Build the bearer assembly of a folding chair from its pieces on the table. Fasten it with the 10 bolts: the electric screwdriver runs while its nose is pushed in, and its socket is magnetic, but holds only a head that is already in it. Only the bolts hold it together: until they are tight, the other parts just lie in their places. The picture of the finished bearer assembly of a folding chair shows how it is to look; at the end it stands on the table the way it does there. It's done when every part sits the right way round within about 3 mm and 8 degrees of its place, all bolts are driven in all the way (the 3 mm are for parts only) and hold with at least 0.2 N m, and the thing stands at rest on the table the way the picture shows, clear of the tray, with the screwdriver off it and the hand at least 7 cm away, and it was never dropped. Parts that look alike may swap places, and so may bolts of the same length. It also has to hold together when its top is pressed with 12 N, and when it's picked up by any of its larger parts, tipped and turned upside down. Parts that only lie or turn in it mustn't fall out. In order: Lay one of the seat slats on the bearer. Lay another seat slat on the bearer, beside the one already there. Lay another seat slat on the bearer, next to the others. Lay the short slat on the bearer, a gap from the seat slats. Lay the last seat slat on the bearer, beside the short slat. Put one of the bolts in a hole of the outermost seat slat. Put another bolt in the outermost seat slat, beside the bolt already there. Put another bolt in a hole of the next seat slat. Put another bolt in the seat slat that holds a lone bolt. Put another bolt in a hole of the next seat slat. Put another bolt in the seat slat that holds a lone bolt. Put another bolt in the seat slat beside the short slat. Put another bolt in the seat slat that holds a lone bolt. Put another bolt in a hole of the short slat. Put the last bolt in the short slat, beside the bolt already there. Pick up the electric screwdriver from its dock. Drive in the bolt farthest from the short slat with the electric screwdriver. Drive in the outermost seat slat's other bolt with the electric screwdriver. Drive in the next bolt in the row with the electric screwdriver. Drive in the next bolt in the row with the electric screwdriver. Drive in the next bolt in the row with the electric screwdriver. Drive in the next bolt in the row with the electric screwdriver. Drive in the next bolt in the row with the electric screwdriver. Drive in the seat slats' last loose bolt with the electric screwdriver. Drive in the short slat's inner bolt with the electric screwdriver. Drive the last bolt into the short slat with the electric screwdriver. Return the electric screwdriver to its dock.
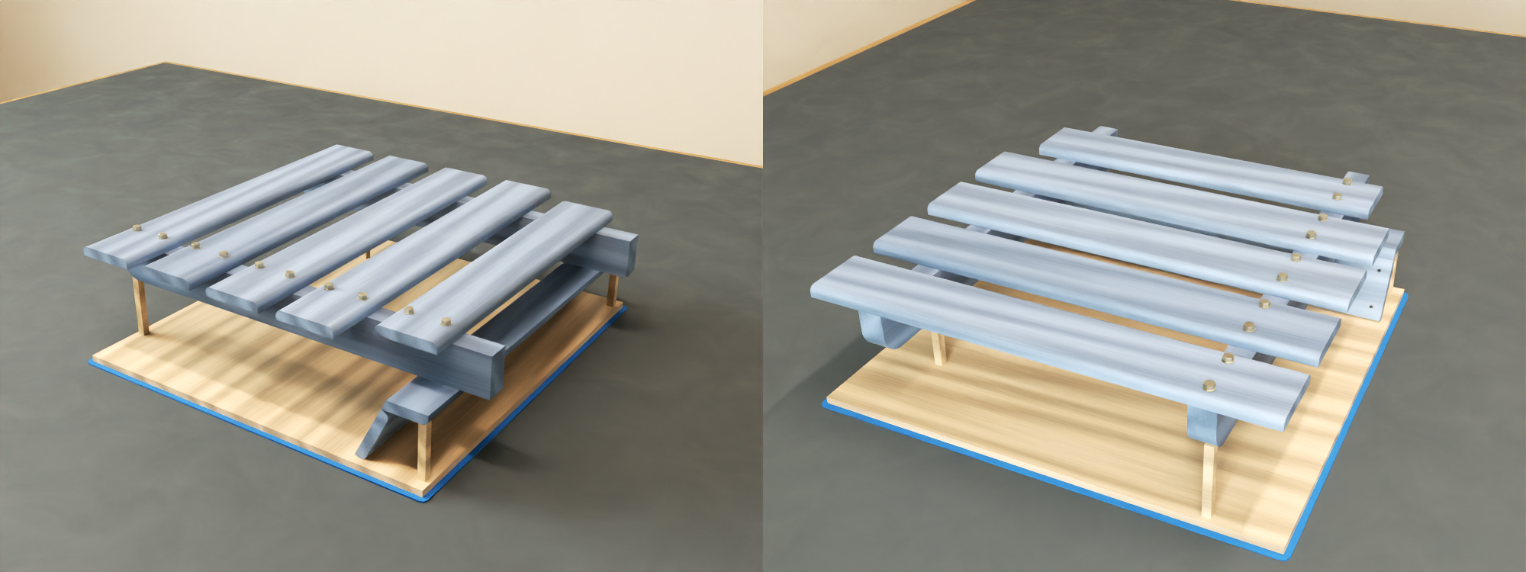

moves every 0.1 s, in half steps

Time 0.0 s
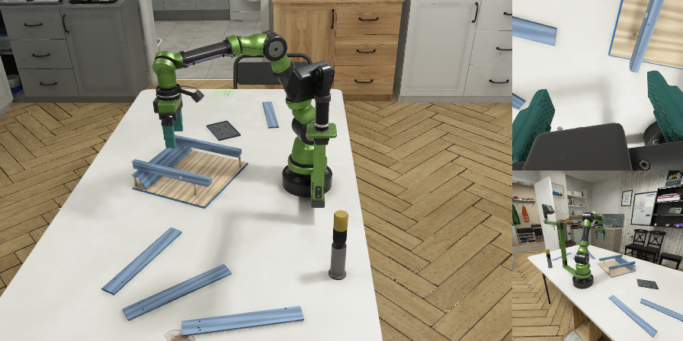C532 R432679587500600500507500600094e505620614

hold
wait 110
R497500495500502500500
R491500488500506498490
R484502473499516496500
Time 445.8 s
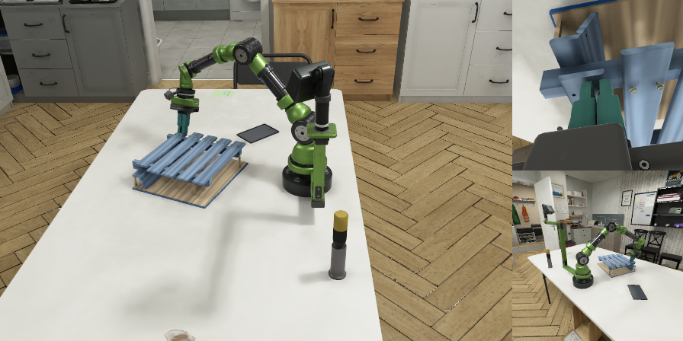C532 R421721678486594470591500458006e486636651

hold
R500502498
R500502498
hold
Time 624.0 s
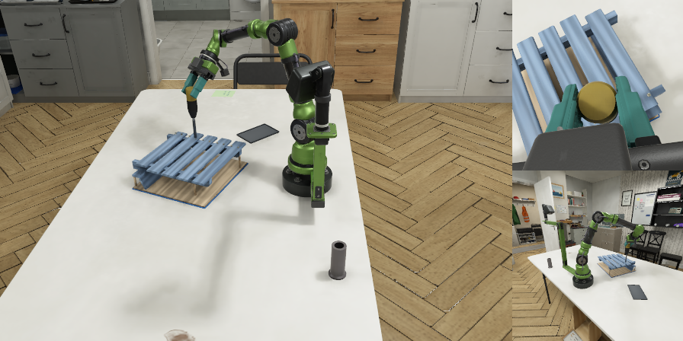C532 R432679668451570449428500569036e514619644

hold
hold
hold
hold
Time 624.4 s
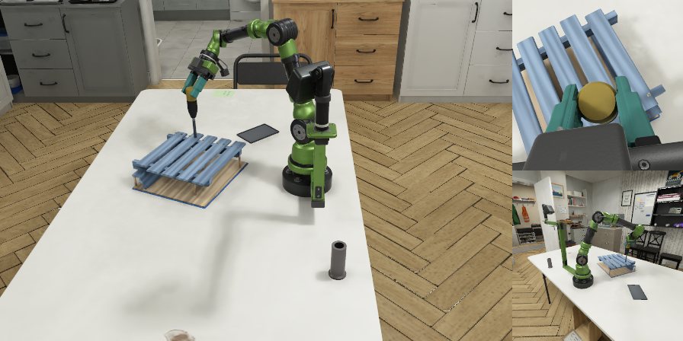C532 R432679668451570449428500569036e514619644

R500510500
R500512500
R500512500
hold
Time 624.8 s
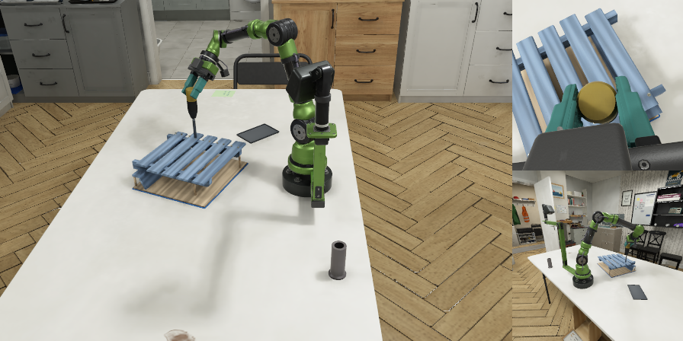C532 R432680668451570449428500569036e513619644

R500510498
hold
R500510498
hold
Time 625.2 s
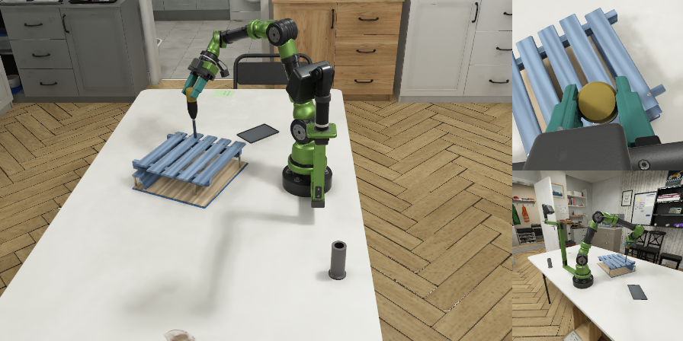C532 R432680668451570449428500569036e513619644

R502510500
hold
R500510500
hold
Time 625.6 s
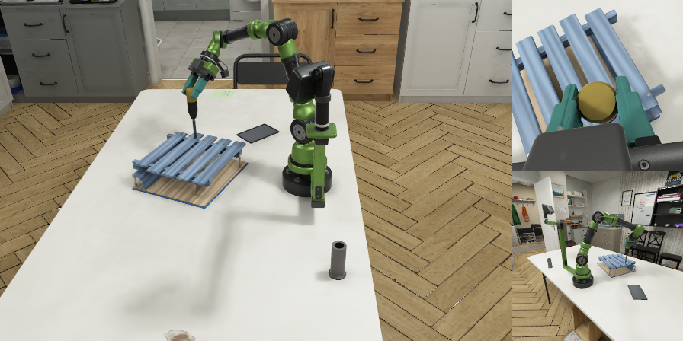C532 R432680668451570449428500569036e514619644

R500510500
hold
R500512500
hold
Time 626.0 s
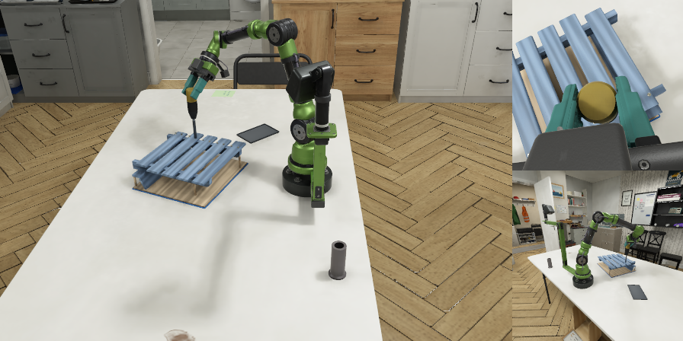C532 R432680668451570449428500569036e513619644

hold
hold
hold
hold
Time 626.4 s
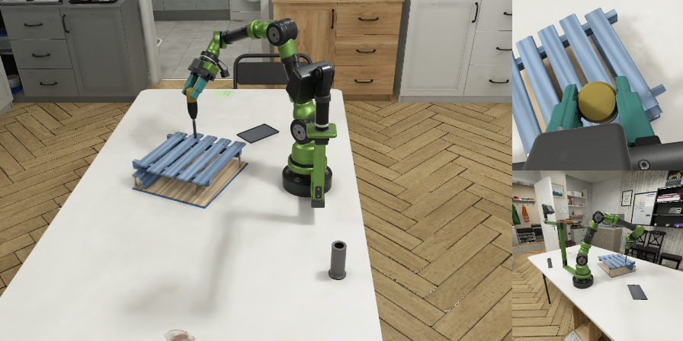C532 R432680668451570449428500569036e513619644

hold
R500512500
hold
hold
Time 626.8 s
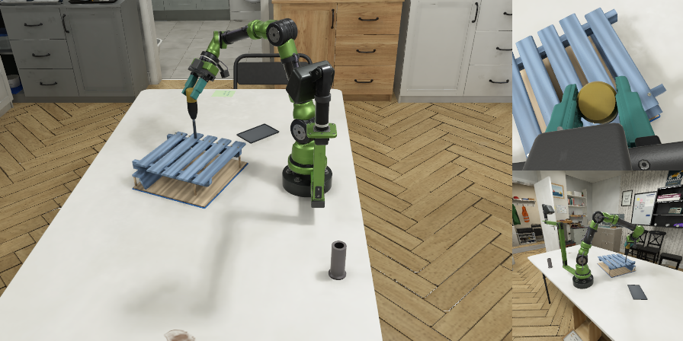C532 R432680668451570448428500569036e513619644

hold
R500512500
hold
hold
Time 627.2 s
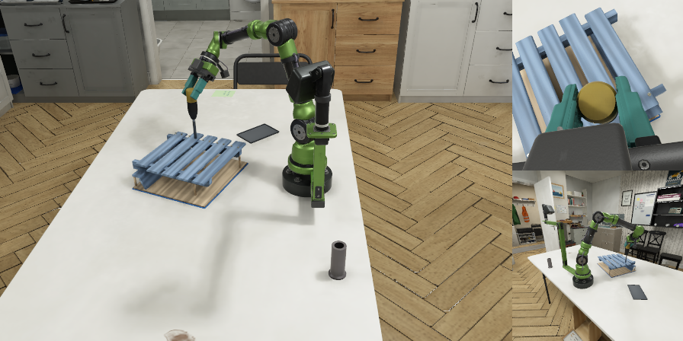C532 R432680668451570448428500569036e513619644

hold
hold
hold
hold
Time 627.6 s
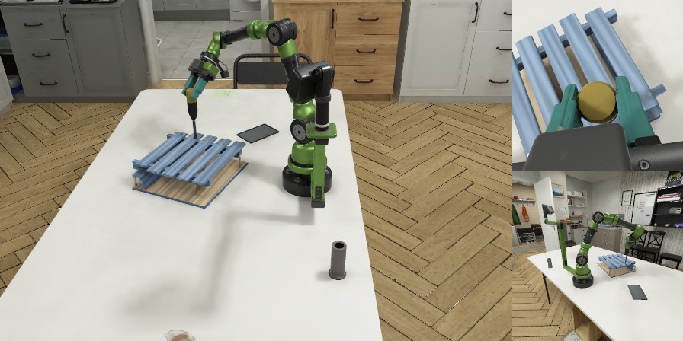C532 R432681668451570448428500569036e513619644

hold
hold
hold
hold
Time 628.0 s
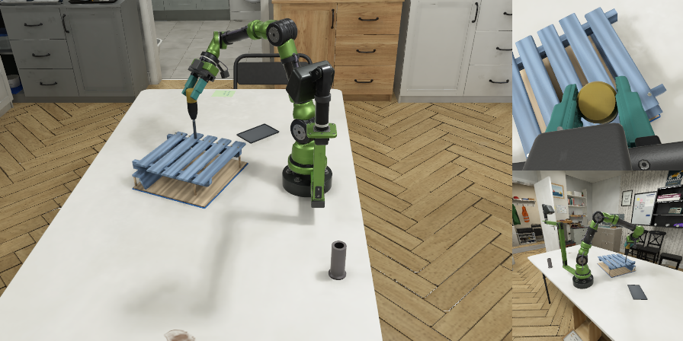C532 R432681668451570448428500569036e513619644

R500512500
hold
hold
hold
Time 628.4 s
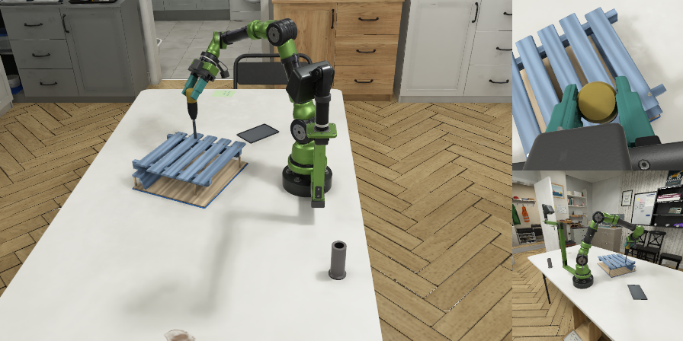C532 R432681668451570448428501569036e513619644

hold
hold
hold
hold
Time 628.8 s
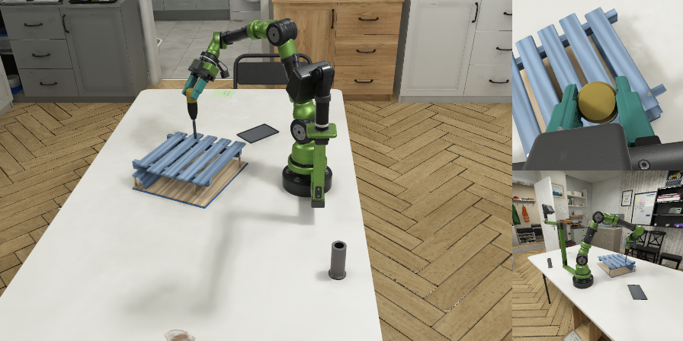C532 R432681668451570448428500569036e513619644

hold
hold
hold
hold
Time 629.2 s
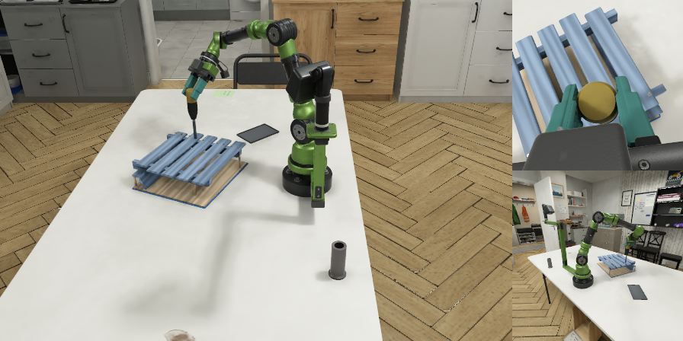C532 R432681668451570448428500569036e513619644

hold
R500504500
R500494500
R500488500
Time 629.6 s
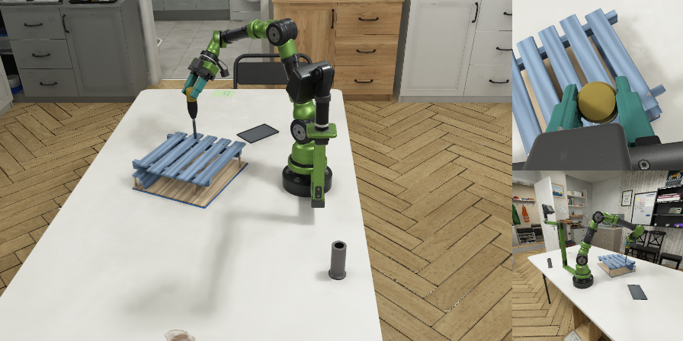C532 R432680668451570448428500569036e513619644

R496486501
R489482504502500500500
R481486508
R478492511
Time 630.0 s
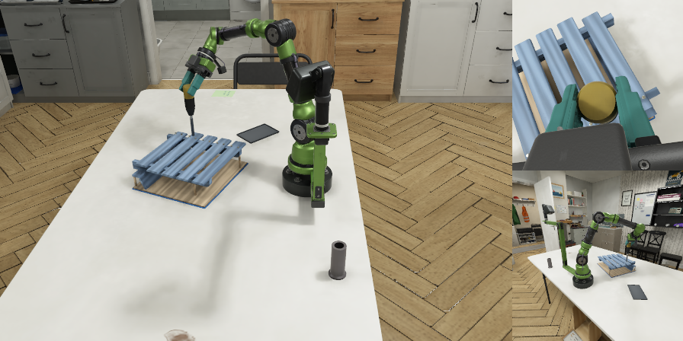C532 R429677669451571449428500569036e512619645

R478494513
R484498510
R489502506
R495502503
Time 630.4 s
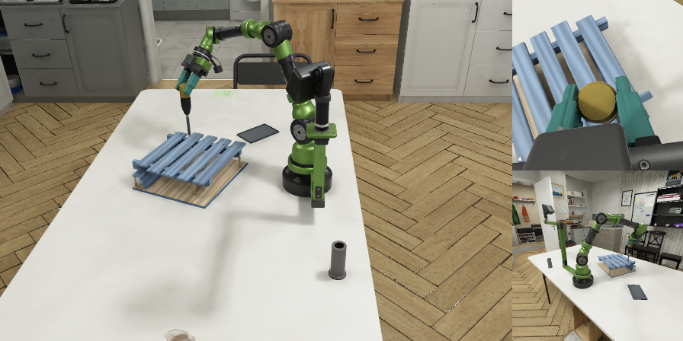C532 R426677671451571449428500569036e509621647

R498502500
R500504500
R502504500
R502504500
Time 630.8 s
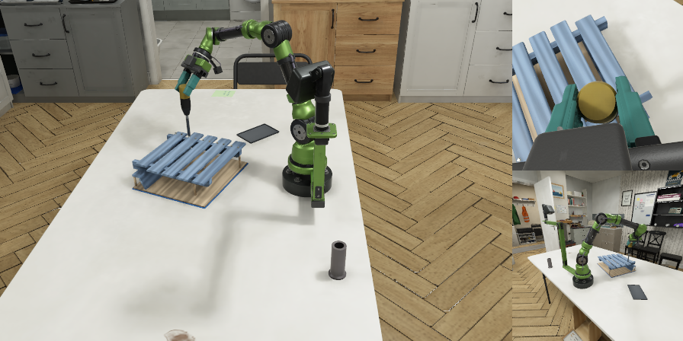C532 R426678671451571449428500569036e509621647

R502506500
R500508500
R500510500
hold
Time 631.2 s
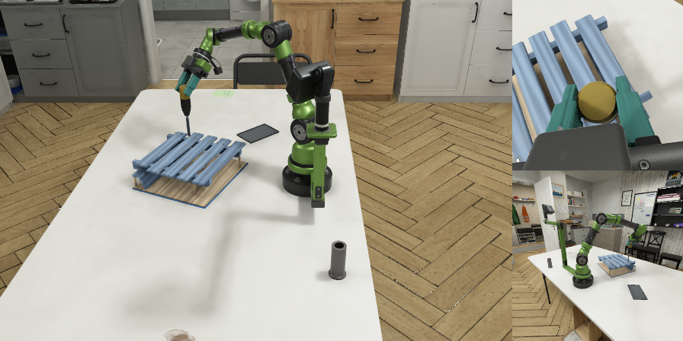C532 R426678671451571449428500569036e509621647

hold
R500508500
R500510500
R500510498
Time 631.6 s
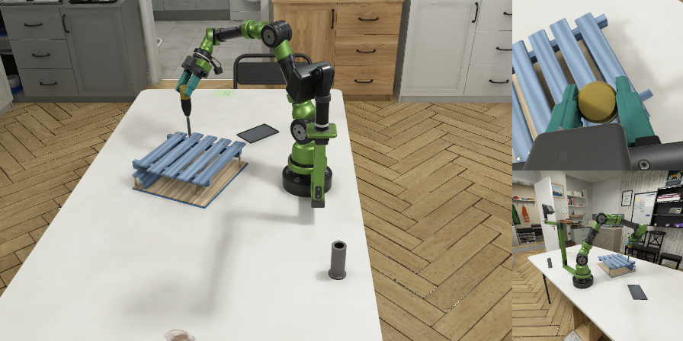C532 R426679671451571449428500569036e509621647

R500510498
hold
hold
hold
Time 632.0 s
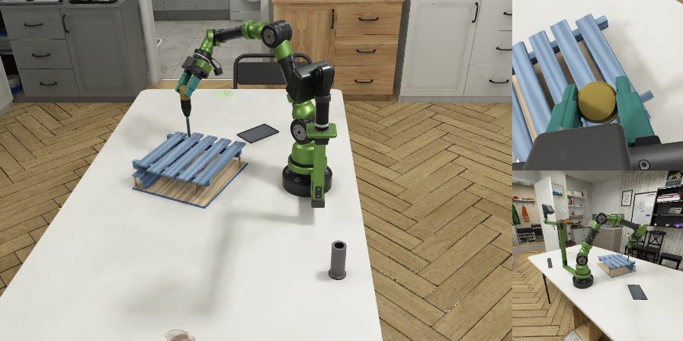C532 R426679671451570449428500569036e509621647

hold
hold
hold
hold
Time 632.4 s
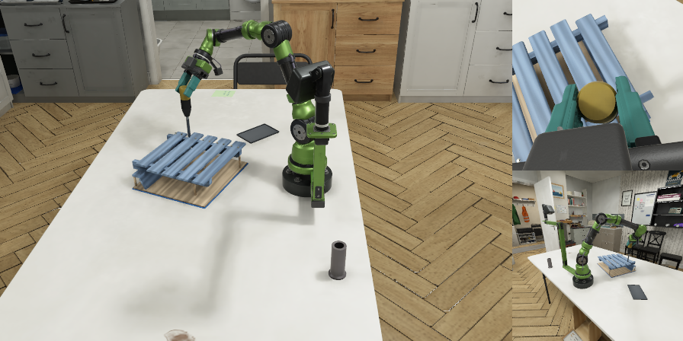C532 R426679671451570449428500569036e509621647

R500508502
R500510500
R500514500
hold
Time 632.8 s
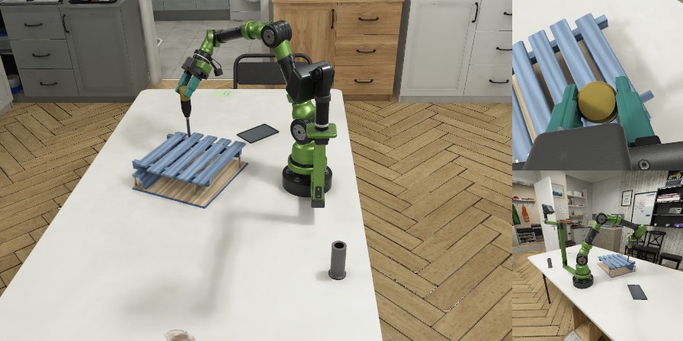C532 R426680670451570449428500569036e509621647

hold
R500512500
hold
hold
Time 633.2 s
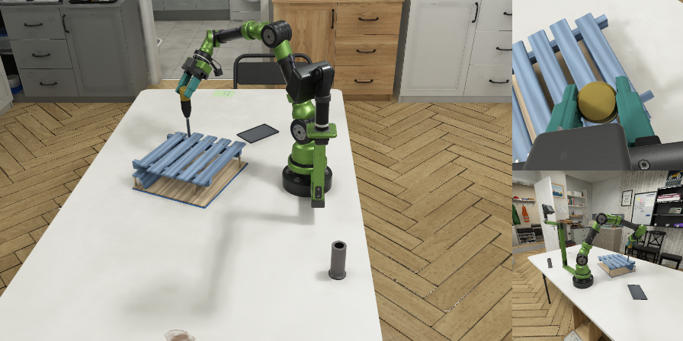C532 R426680670451570449428500569036e509621647

hold
hold
R500510502
hold
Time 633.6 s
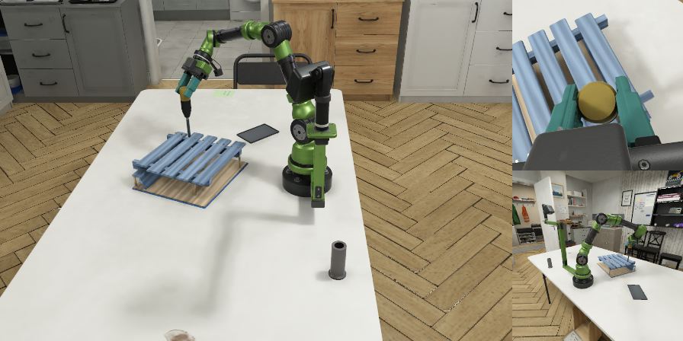C532 R426680671451570449428500569036e509621648

R500512502
R500512500
hold
hold
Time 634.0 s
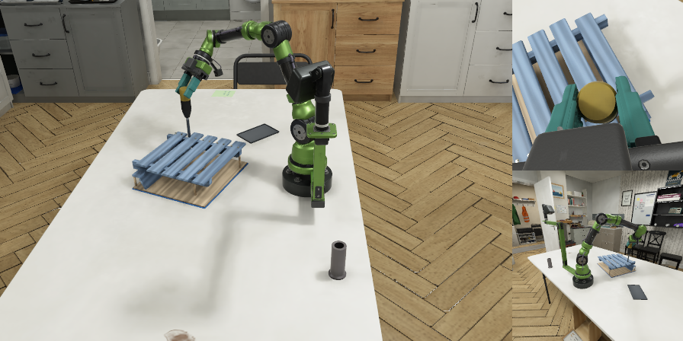C532 R426680671451570449428500569036e509621648

hold
hold
hold
hold
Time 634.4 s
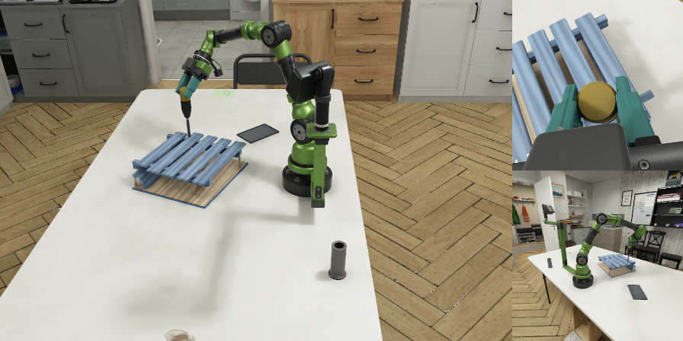C532 R426680671451570449428500569036e509621648

hold
hold
hold
hold
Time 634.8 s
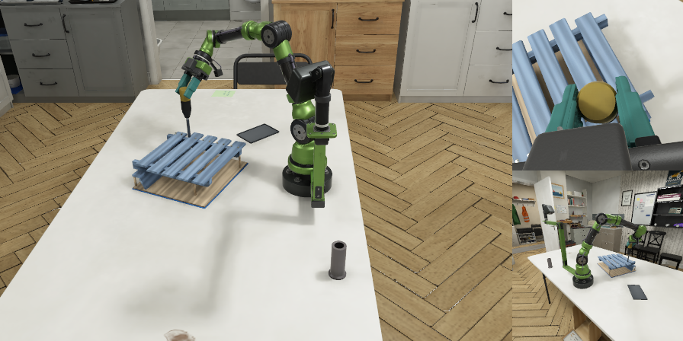C532 R426680671451570449428500569036e509621648

hold
R500512502
hold
hold
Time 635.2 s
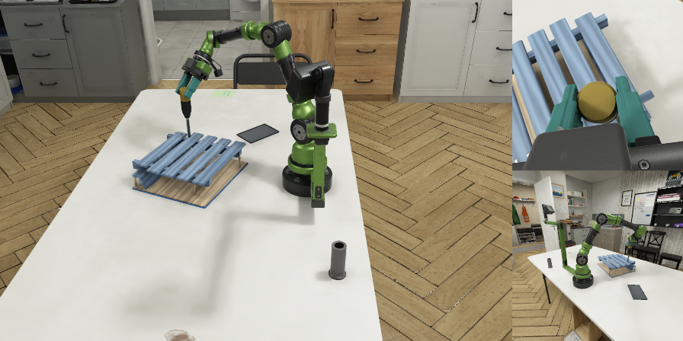C532 R426680671451570449428500569036e509621648

hold
hold
hold
hold
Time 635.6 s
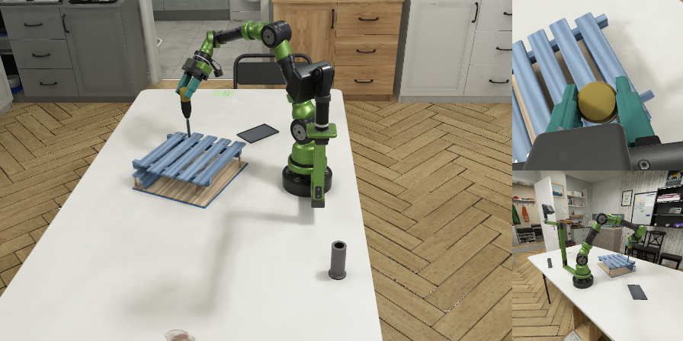C532 R426680671451570449428500569036e509622648

hold
hold
hold
hold
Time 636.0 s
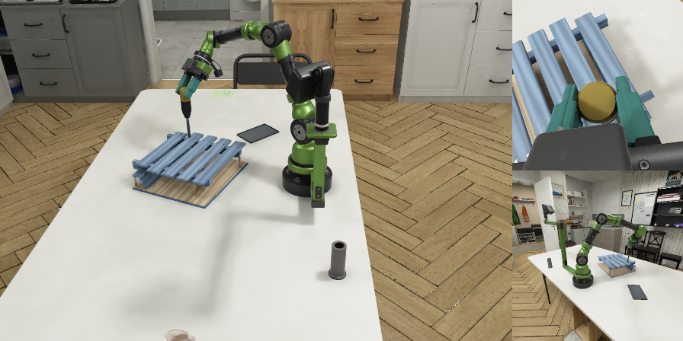C532 R426681671451570449428500569036e509622648

R500512502
hold
hold
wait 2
R500512500
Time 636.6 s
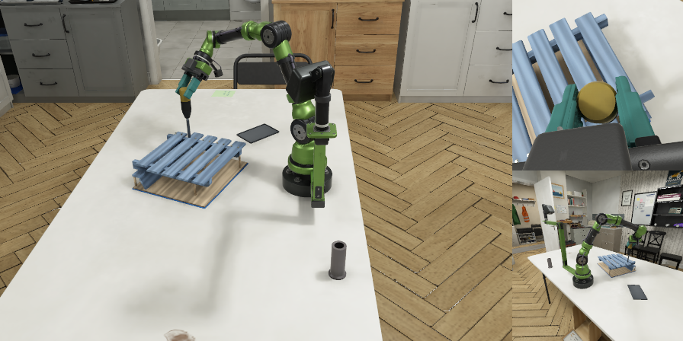C532 R426681671451570449428500569036e509622648

hold
hold
hold
hold
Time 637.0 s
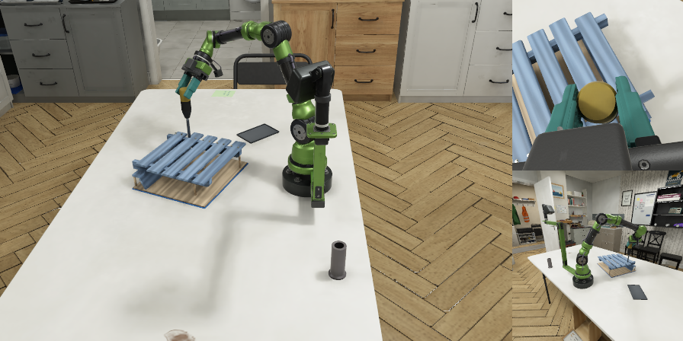C532 R426681671451570449428500569036e509622648

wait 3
R500510500
R500500500
R500490500
R496486503
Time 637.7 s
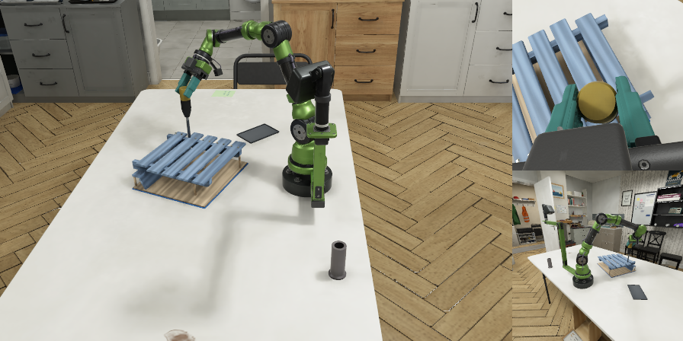C532 R426680670451571449428500569036e509621647

R491484506
R482482510
R474488512
R472492512
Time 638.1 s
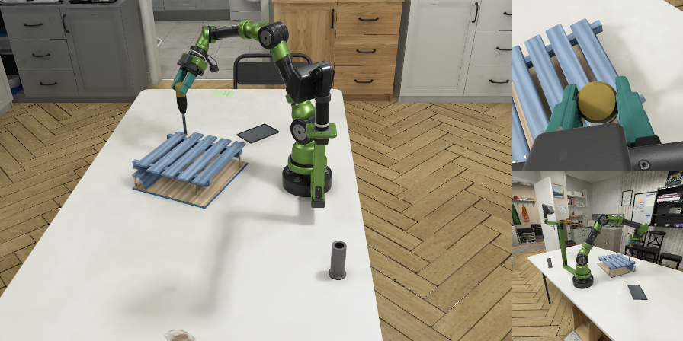C532 R422677673451571449428500569036e507623649

R474498512
R482500510
R491502506
R498502502
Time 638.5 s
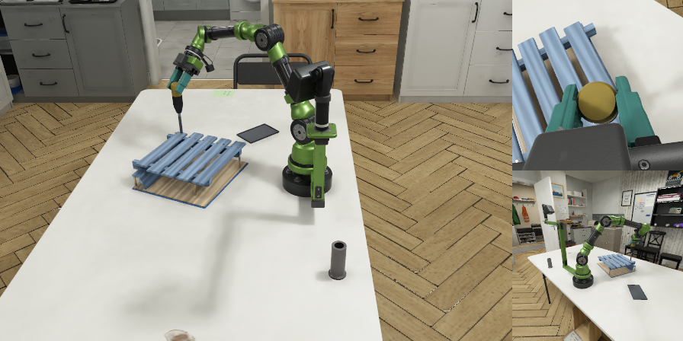C532 R419677674451571449428500569036e504625652

R500502502
R502502502
R500504502
R500506500
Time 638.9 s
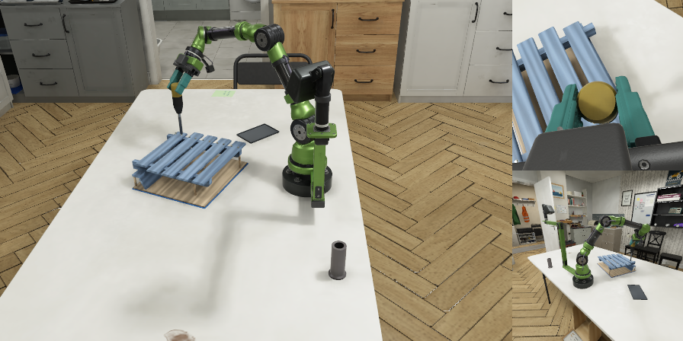C532 R418678674451570449428500569036e504625652

R500508500
R500510500
R500510500
R500512500
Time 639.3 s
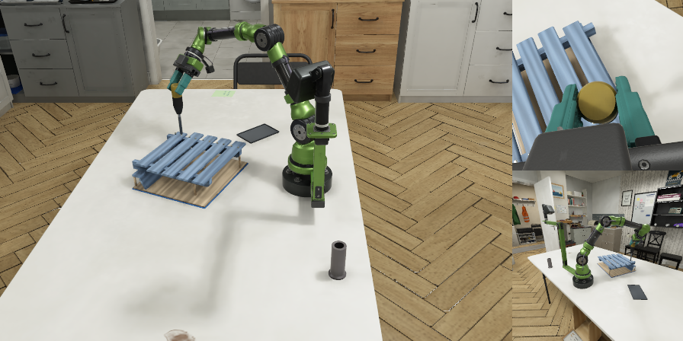C532 R419678674451571449428500569036e504625652

hold
R500512500
R500512500
hold
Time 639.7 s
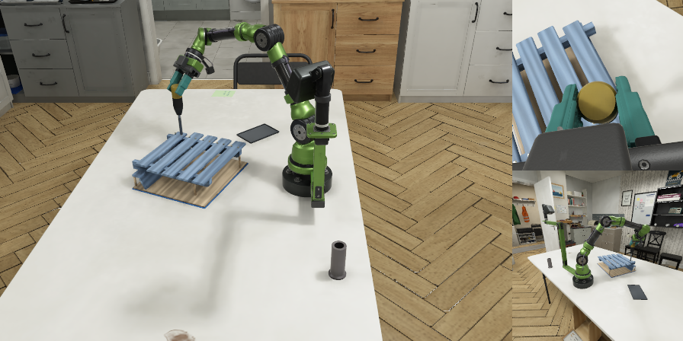C532 R419679674451570449428500569036e503625652

R500510500
hold
hold
hold
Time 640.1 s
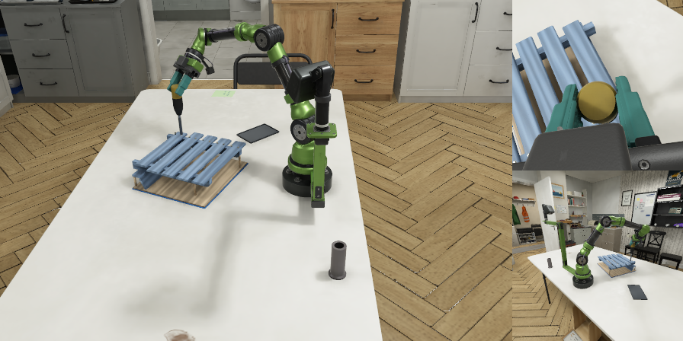C532 R419679674451570449428500569036e503625652

hold
hold
hold
hold
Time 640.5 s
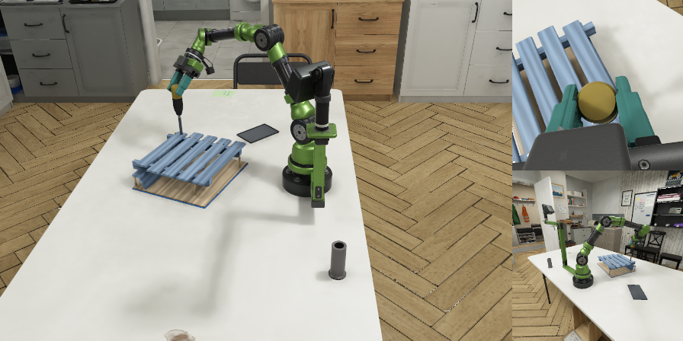C532 R419679674451570449428500569036e503625652

R500512500
R500516500
R500516502
hold
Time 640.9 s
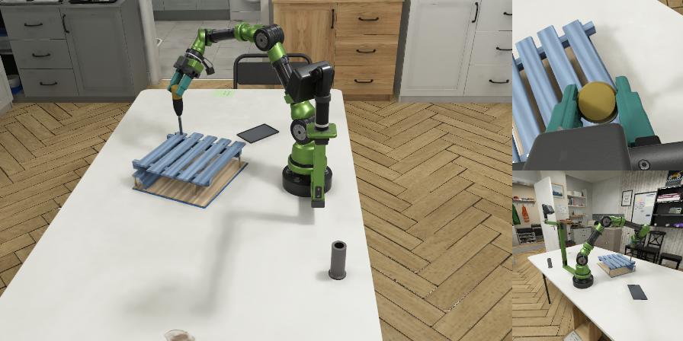C532 R419680674451570449428500569036e503625652

hold
hold
hold
hold
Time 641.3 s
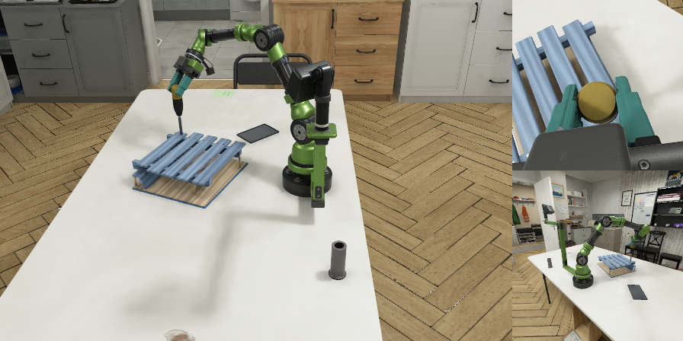C532 R419680674451570449428500569036e503625652

hold
hold
R500514500
hold
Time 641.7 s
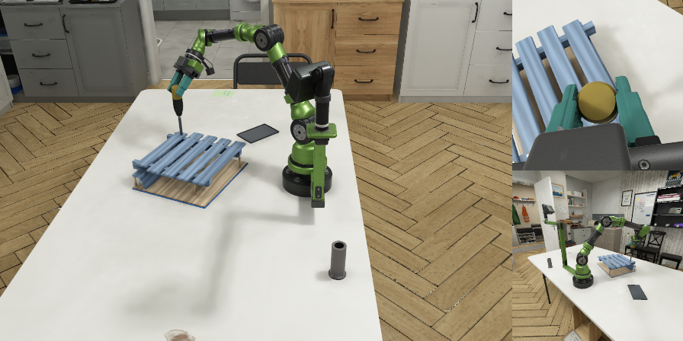C532 R419680674451570449428500569036e503625652

hold
R500514500
hold
hold
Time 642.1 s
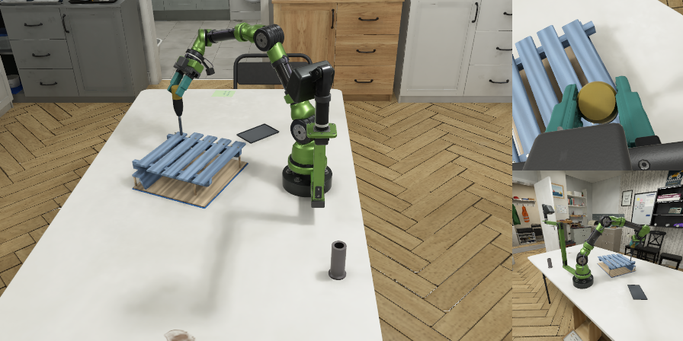C532 R419680674451570449428500569036e503625652

R500514500
hold
hold
hold
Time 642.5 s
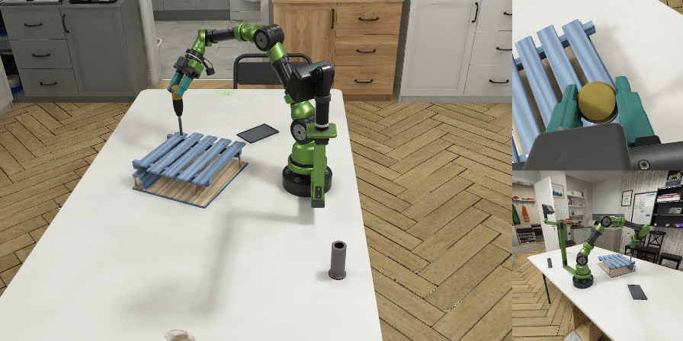C532 R419680674451570449428500569036e503625652

R500514502
hold
R500514500
hold
